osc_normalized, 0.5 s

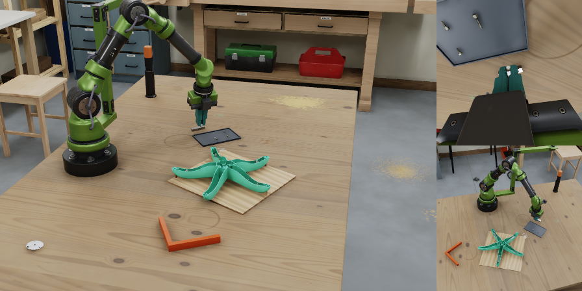R 274 318 48, -14 19 -97, -80 -61 0, 6. Camera 788 -1380 809, -23 87 -44, 97 25 -1

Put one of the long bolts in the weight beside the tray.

[-0.102, 0.056, -0.011, -0.432, -0.348, 0.082, 1.00]
